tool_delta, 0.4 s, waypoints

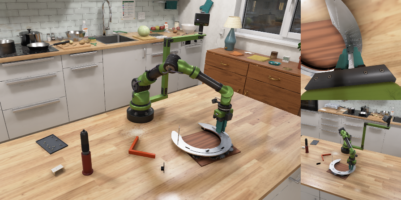R 397 691 1136, 0 100 0, 85 0 53, 20. Camera 747, 1 42 91, 100 -3 0

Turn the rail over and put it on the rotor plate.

R501500502500500500480
